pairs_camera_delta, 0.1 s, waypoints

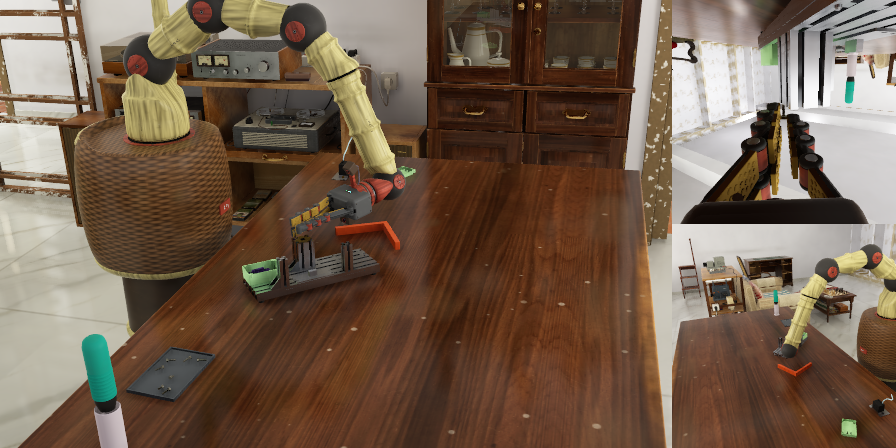R -79 5 1781, -74 37 -56, 67 29 -69, 6. Base. Camera 809, -4 -92 -39

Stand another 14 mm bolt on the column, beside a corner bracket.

position x=+0 y=+1 z=+0 grip=-2 | base forward=+0 left=+0 turn_left=+0.0
